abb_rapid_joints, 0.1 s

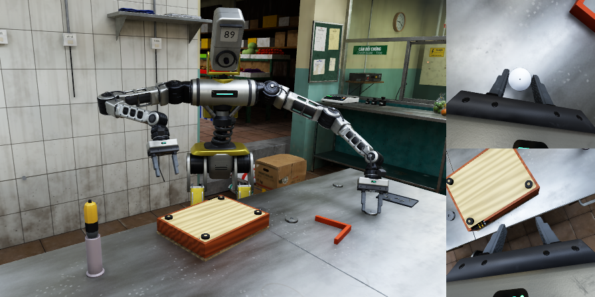R joints 66 72 -80 124 -122 59 38, 441 -248 173, 47 18 -86, 35 -94 0, 61. L joints 41 64 -63 49 -64 44 -60, 482 550 18, 46 -19 -87, -39 -92 0, 47. Torso joints 438. Base. Camera 1701 -193 587, -96 12 -25, 11 99 2
T_ROB_R: MoveAbsJ [66.1,72.0,-80.0,124.3,-121.5,58.7,38.2], vmax, fine, tool0;
T_ROB_R: g_MoveTo 61.2;
T_ROB_L: MoveAbsJ [41.1,64.4,-63.0,48.6,-63.5,44.5,-60.5], vmax, fine, tool0;
T_ROB_L: g_MoveTo 47.0;
Set_torso [438.2];
Set_base [0.0,0.0,0.0];

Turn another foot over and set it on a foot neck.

T_ROB_R: MoveAbsJ [66.6,69.8,-78.7,122.3,-116.0,58.6,40.9], vmax, fine, tool0;
T_ROB_R: g_MoveTo 65.2;
T_ROB_L: MoveAbsJ [43.2,67.4,-66.5,53.8,-61.9,43.7,-58.0], vmax, fine, tool0;
T_ROB_L: g_MoveTo 37.2;
